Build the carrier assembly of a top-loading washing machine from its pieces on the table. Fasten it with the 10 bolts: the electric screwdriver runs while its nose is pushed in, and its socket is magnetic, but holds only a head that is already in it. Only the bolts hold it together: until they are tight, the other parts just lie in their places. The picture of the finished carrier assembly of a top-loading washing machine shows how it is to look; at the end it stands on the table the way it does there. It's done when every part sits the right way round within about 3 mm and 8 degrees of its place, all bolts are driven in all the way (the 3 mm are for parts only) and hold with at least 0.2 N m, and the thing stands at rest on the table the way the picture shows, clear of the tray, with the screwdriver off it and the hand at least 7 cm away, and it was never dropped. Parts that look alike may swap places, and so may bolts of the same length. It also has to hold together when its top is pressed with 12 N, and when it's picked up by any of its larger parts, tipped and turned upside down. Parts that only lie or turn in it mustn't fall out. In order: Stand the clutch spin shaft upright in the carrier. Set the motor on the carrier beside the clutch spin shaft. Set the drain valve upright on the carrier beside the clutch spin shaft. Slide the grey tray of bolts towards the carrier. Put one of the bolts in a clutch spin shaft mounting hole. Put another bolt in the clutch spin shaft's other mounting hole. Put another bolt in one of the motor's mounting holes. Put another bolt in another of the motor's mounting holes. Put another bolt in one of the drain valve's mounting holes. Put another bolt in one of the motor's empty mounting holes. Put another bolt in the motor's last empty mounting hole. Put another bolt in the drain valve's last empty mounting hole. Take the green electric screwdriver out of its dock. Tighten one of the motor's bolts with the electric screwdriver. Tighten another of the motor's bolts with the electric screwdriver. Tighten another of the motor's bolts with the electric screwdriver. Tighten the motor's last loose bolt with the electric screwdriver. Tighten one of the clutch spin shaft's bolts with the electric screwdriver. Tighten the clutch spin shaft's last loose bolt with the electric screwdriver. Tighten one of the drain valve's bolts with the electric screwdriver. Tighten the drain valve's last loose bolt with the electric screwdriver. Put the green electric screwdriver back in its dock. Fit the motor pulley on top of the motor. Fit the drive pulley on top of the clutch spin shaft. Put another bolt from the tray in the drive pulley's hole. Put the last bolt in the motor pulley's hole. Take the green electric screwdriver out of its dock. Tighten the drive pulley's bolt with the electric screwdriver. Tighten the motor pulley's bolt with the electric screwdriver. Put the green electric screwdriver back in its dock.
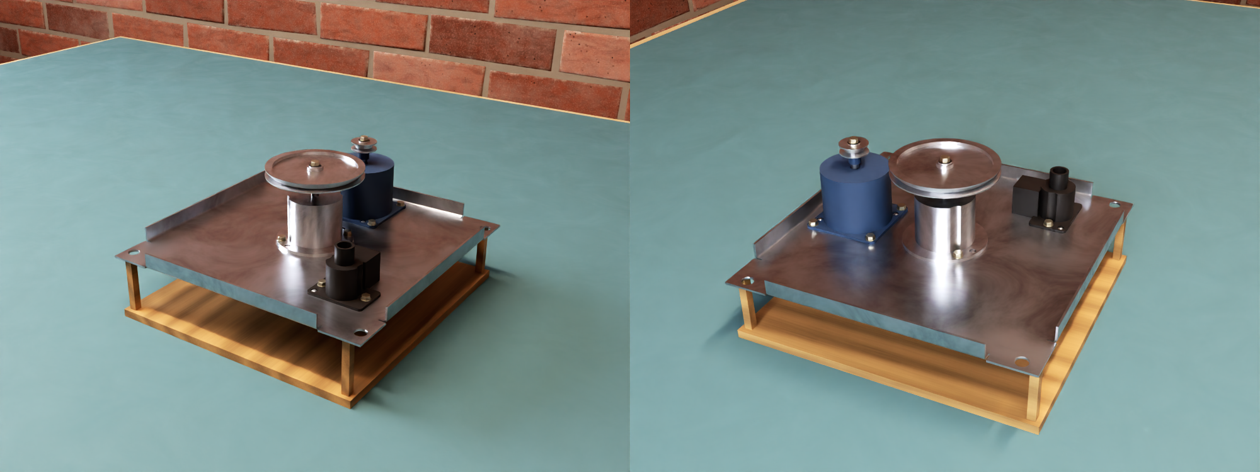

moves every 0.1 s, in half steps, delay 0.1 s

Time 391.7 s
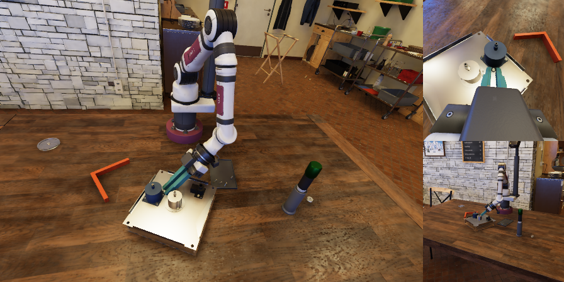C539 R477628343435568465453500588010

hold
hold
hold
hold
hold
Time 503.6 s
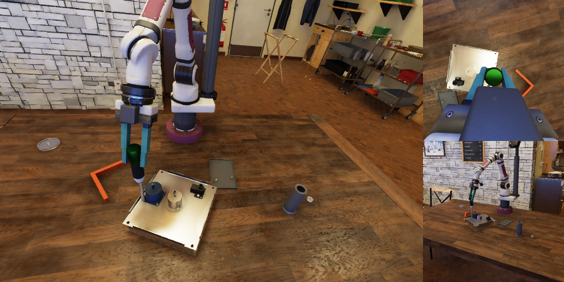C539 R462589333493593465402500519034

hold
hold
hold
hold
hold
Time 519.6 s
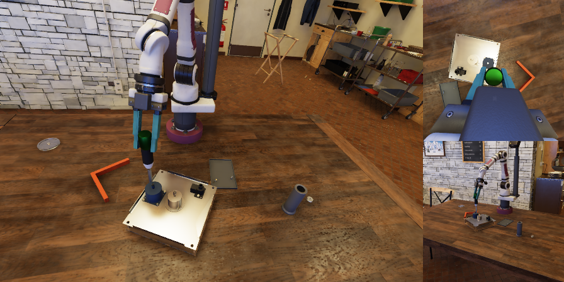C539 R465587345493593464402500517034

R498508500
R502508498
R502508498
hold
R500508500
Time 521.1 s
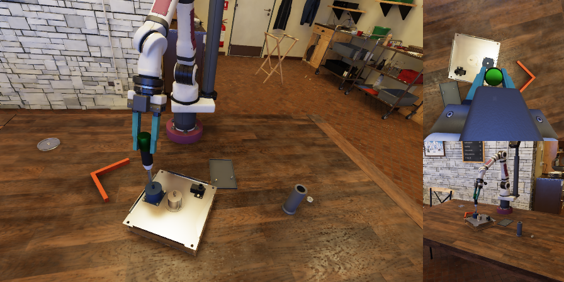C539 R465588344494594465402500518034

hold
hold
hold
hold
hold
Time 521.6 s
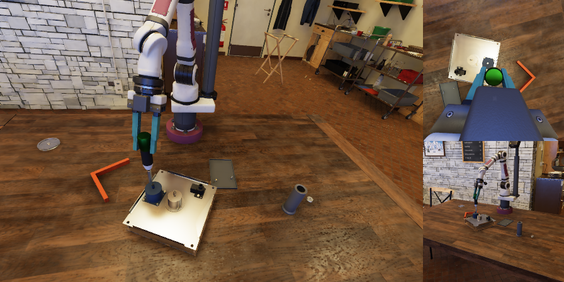C539 R465588344494594465402500518034

hold
hold
hold
hold
hold
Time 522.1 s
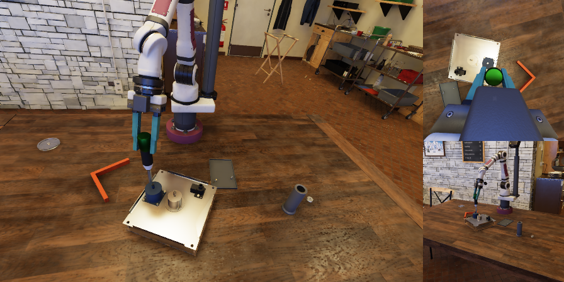C539 R465588344494594465402500518034

R500506500
hold
R500506500
hold
hold
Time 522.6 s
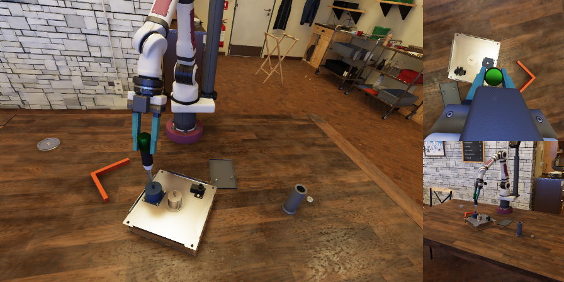C539 R465588344494594465402500518034

hold
hold
hold
hold
R500506500
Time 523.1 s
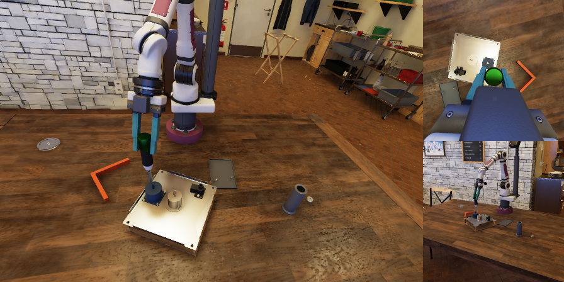C539 R465588344494594465401500517034

hold
hold
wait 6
R502506500
hold
hold
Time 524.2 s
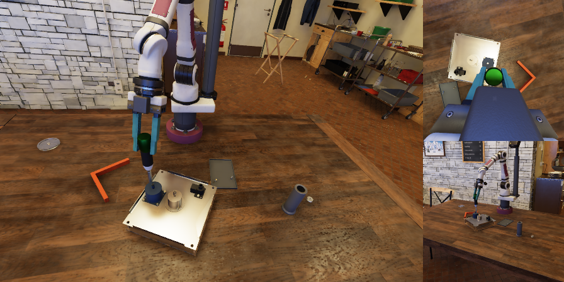C539 R465589344494594466402500518034

R500506500
hold
hold
hold
hold
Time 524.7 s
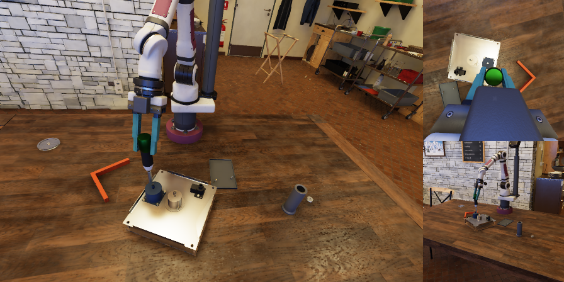C539 R465589344494594466402500518034

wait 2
R500502500
R502496500
R502492502
R500488502
R500486502
hold
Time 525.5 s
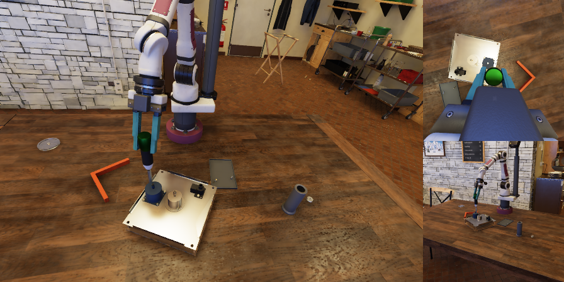C539 R465587344494594466402500517034

hold
R500498500
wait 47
R500498500
R500492500
R500482500
R500466498
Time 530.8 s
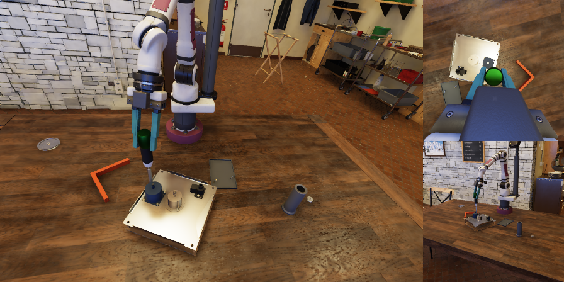C539 R465585344494594466402500518034

R500448498
R500430498
R503420496
R509414495500498502500
R515418496500496502500
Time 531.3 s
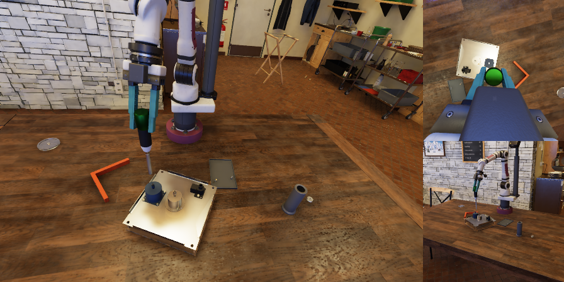C539 R466566344494594466401500517034

R523434493498492500500
R531464493498490500500
R538506492500490500500
R535546493500490500500
R529574496500492498500
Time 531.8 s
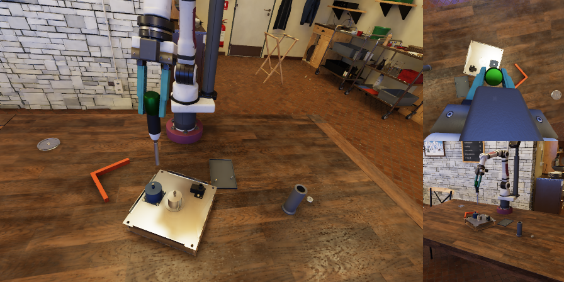C539 R474562342496594465400499509034

R521582497500494498500
R510576500
R502566502
R498550500500498500500
R498536500
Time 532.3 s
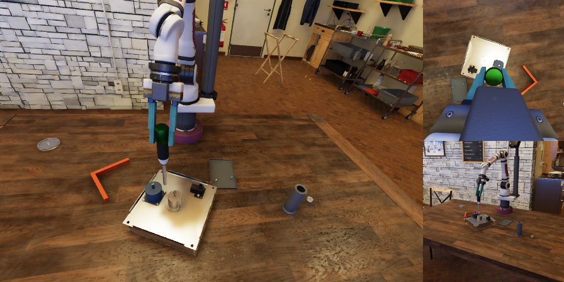C539 R477581342498594465400500506034

R498520500
R500508500
R500502500
hold
hold
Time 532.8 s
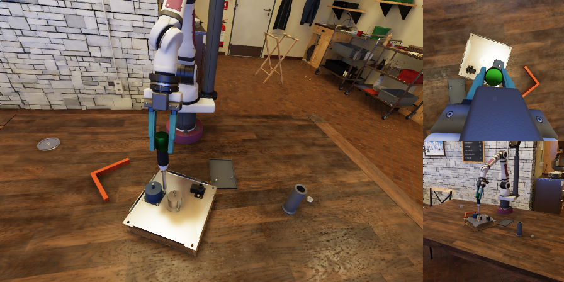C539 R477584341498594465400500506034

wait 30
R500500500
R498506498
R498510498
R498508500
R500508500
R500508500
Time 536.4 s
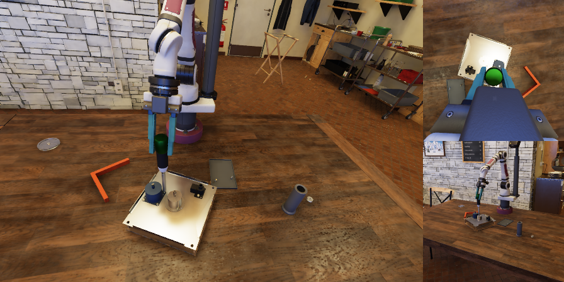C539 R476586341498594465400500506034

R500510502
R500510502
R500510500
R500510500
R500508502
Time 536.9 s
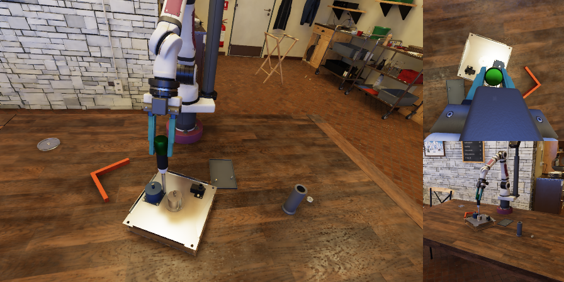C539 R476587341498594465400500506034

R500508502
hold
R500508500
hold
hold
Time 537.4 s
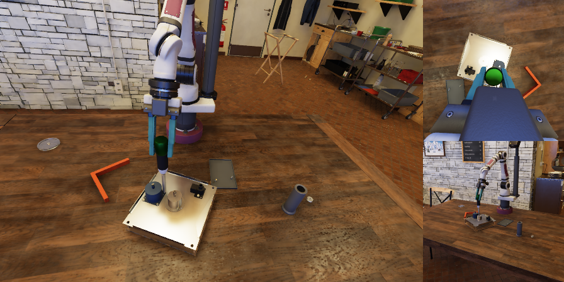C539 R477587341498594465400500506034

hold
hold
hold
hold
hold
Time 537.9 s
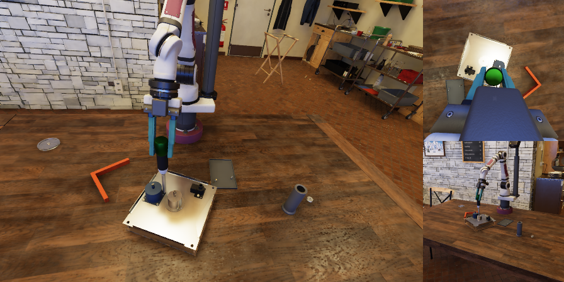C539 R477588341498594465400500506034

hold
hold
hold
hold
hold
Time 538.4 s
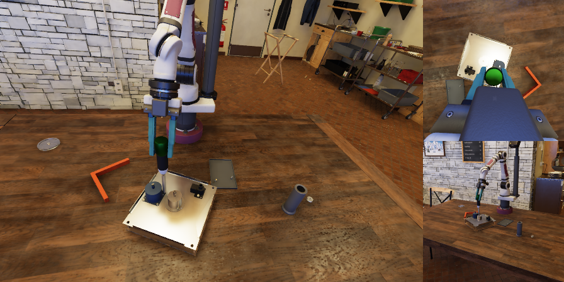C539 R477588341498594465400500506034

hold
hold
hold
R498506502
hold
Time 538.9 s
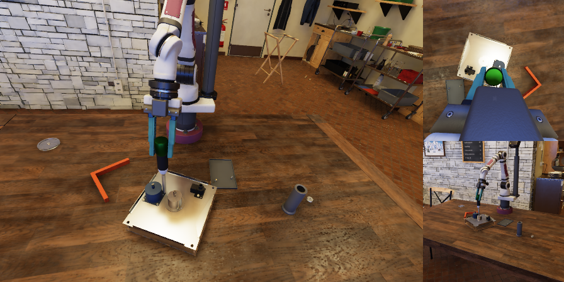C539 R477588341498594465400500506034

R500506500
R500506500
hold
R500506502
hold
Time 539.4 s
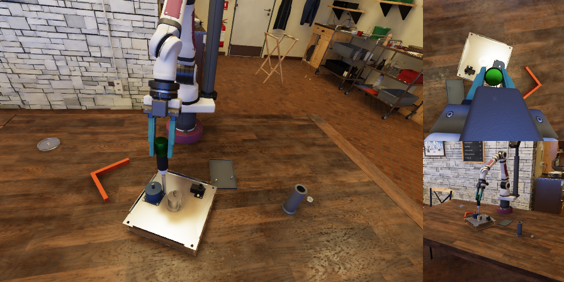C539 R476588341498594465400500506034

hold
R500506500
hold
hold
R498506502
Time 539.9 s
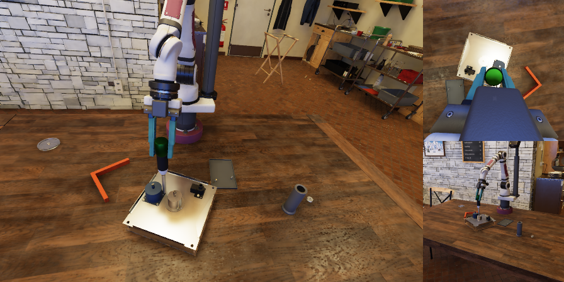C539 R477588341498594465400500506034

R498508502
hold
hold
hold
hold
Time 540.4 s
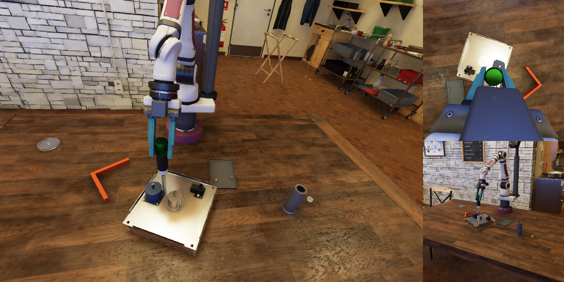C539 R476588341498594465400500505034

hold
R498508500
hold
hold
hold
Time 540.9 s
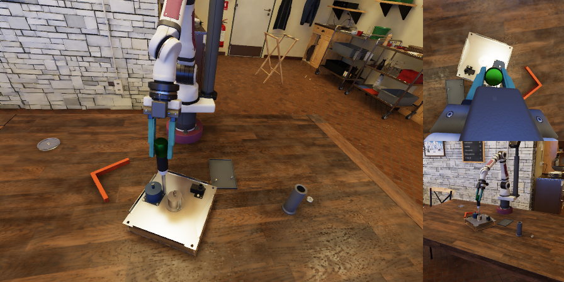C539 R476589341498594465400500506034

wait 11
R500504502
R500498500
R500492500
R498488500
R498486500
hold
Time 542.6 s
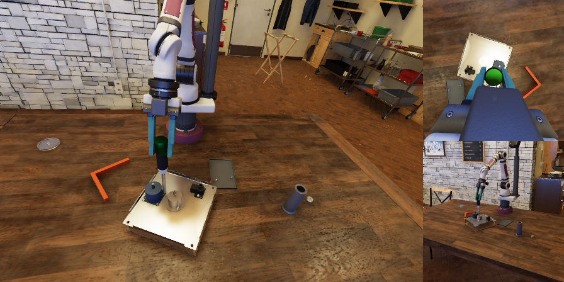C539 R476586341498594465400500506034

hold
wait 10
R502496500
R504494501
R506488499500498500500
R515482494500496500500
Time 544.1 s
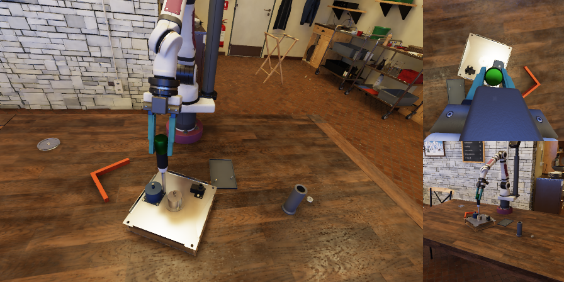C539 R477586341498594465400500506034

R524482490500492500500
R526492490500492500500
R522500491500494498500
R513504494500496498500
R505504497
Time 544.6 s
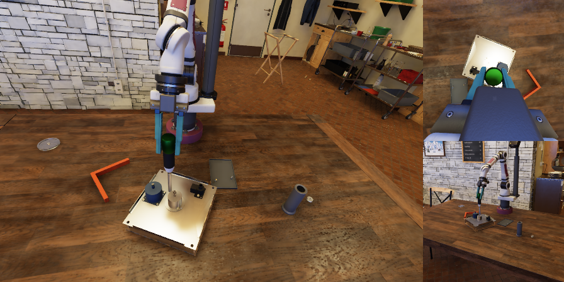C539 R482584339500594466400500500034

hold
hold
hold
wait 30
R502502500
R502508498
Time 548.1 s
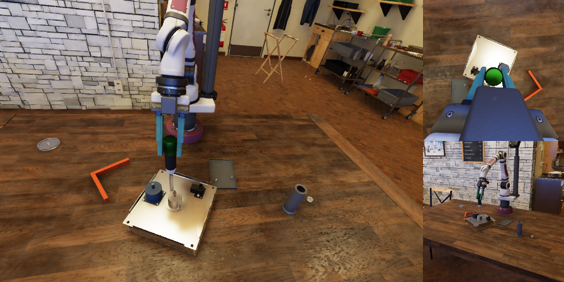C539 R483584338500594466400500500034

R500510498
R500510498
R500508500
R500510500
R500512500500500500500
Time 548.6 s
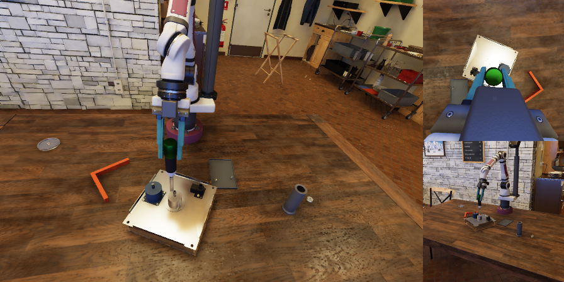C539 R483586338500594465400500499034

R500512500
hold
hold
R500508500
hold
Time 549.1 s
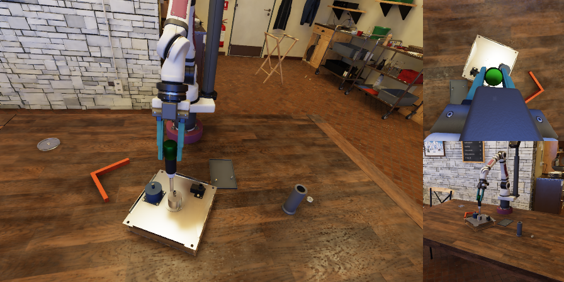C539 R483587338500594465400500499034

hold
R500508502
hold
hold
hold
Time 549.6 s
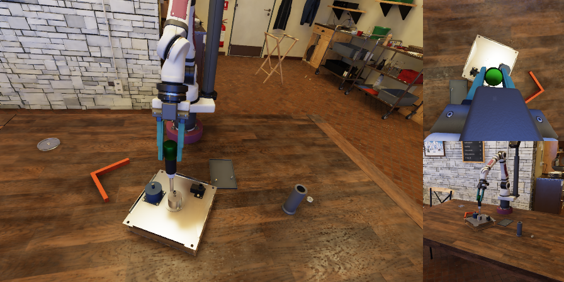C539 R483588338500594465400500499034

hold
hold
hold
hold
hold
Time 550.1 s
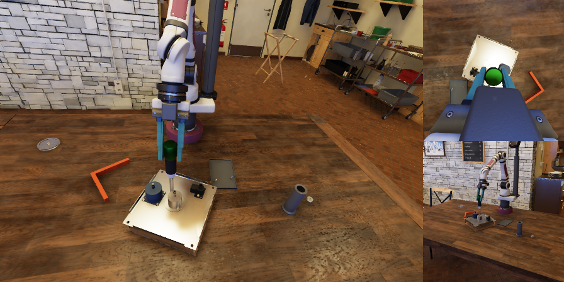C539 R483588338500594465400500499034

hold
hold
hold
hold
hold
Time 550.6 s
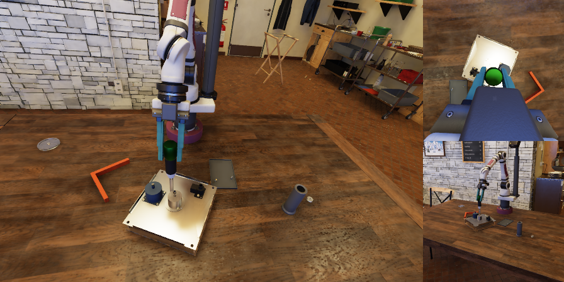C539 R483588338500594465400500499034

hold
hold
hold
hold
R500506502
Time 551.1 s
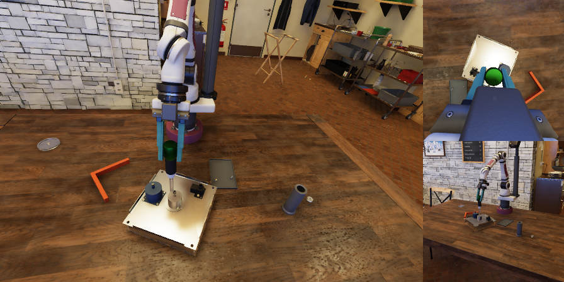C539 R483588338500594465400500499034

hold
R500506500
R500508500
hold
hold
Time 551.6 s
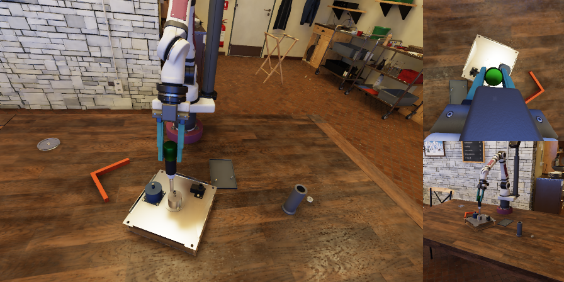C539 R483588338500594465400500499034

hold
R500506502
hold
hold
hold
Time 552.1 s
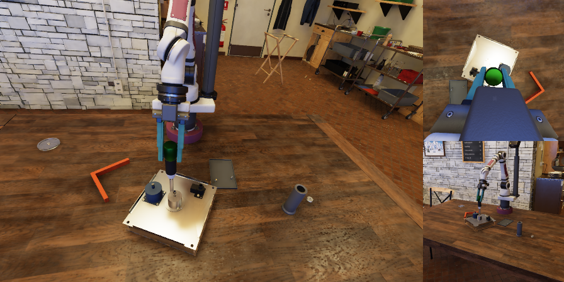C539 R483588338500594465400500499034

hold
hold
R500508500
hold
hold
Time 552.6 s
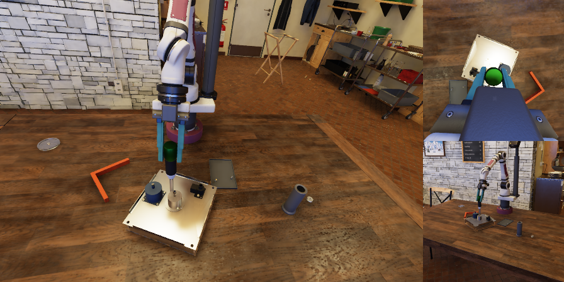C539 R483588338500594465400500499034

hold
R500506502
hold
hold
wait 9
R500502502
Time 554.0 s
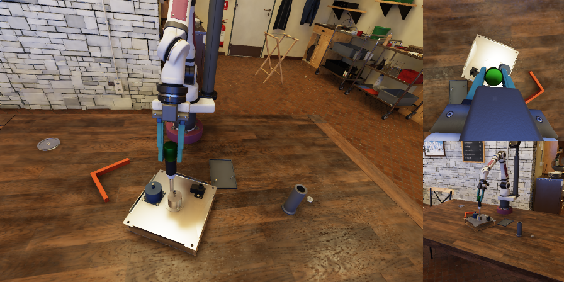C539 R483588338500594465400500499034

R500494502
R500490502
R500488500
R500486500
hold
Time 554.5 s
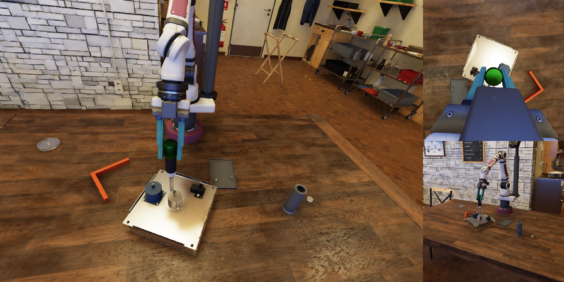C539 R483586338500594465400500499034

hold
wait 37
R500496500
R500492500
R500484498
R500468498
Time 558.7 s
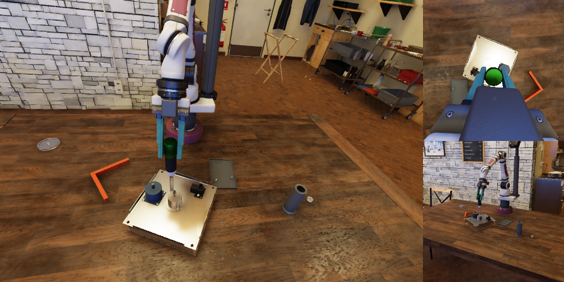C539 R483585338500594465400500499034

R501450496
R504434490
R509430483500498500500
R517444470500496500500
R523468459498494500500
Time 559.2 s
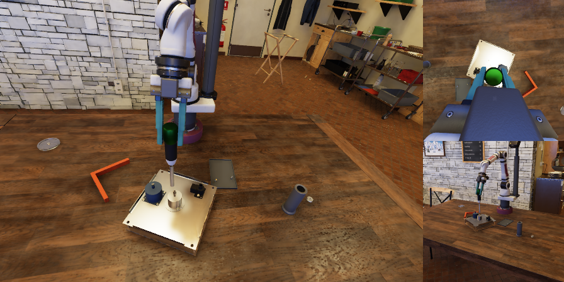C539 R484570335500594466400500498034

R523506457498494500500
R520538463498496500500
R514556476498496500500
R508558489
R502548498
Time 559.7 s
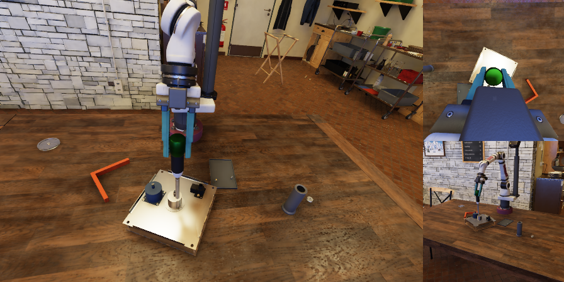C539 R489577326502594465400500494034

R499534504
R499520506
R499512504
hold
hold
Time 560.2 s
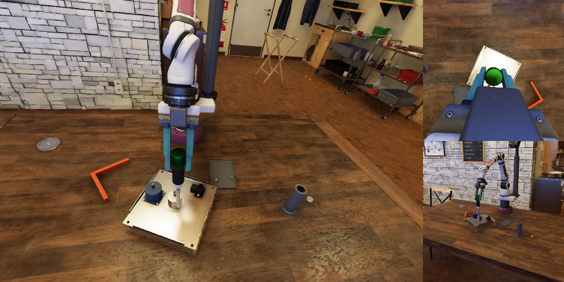C539 R489584327502594465400500494034

hold
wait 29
R500502500
R498506502
R497510504
R500510502
